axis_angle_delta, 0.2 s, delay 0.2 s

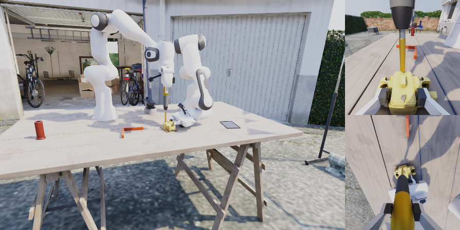R 422 -5 257, -1 -1 -100, -99 17 1, 31. L 416 51 50, 8 -98 -16, -100 -9 0, 45. Camera 1570 -379 448, -90 33 -28, 34 94 2

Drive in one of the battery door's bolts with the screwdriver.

right position: -0.1 -0.2 0.0; gripper: 0.0
left position: -0.2 0.1 -0.5; rotation: 0.99 0.12 0.00 0.6
